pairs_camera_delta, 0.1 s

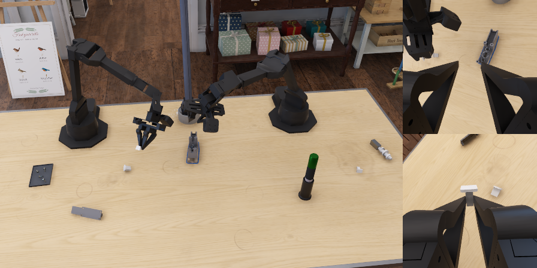R -224 48 1554, -26 97 -1, -75 -20 63, 9. L -26 -48 1505, -39 48 79, 91 9 40, 34. Camera 1152, 0 -76 -64

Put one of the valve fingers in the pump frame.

R: position x=+17 y=-8 z=+1 rotation rx=-1.6 ry=-13.0 rz=-2.3 grip=-9 | L: position x=-19 y=+14 z=+3 rotation rx=+3.4 ry=-6.1 rz=+1.6
